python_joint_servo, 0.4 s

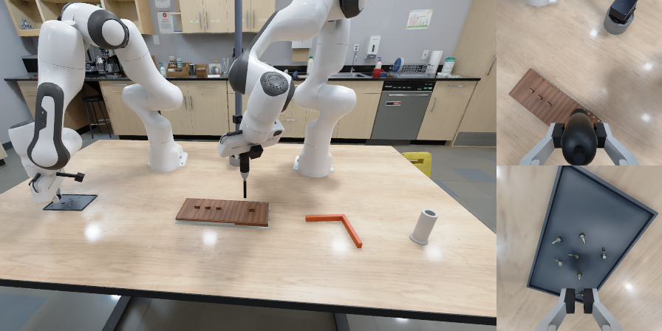R joints 0 26 -30 144 44 18 -7, 402 -633 35, 0 0 -100, 89 45 0, 9. L joints 39 -5 -5 143 35 60 -134, 361 68 216, -43 -31 -85, -57 82 0, 33. Camera 1050 144 532, -88 -8 -46, -9 100 -1
right.servo_j([-0.004, 0.446, -0.529, 2.517, 0.769, 0.319, -0.128])
right.gripper.move(0.009)
left.servo_j([0.675, -0.079, -0.091, 2.493, 0.605, 1.040, -2.340])
left.gripper.move(0.033)

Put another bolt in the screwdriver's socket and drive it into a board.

right.servo_j([-0.036, 0.474, -0.493, 2.500, 0.802, 0.306, -0.155])
right.gripper.move(0.010)
left.servo_j([0.676, -0.067, -0.090, 2.495, 0.611, 1.029, -2.349])
left.gripper.move(0.001)
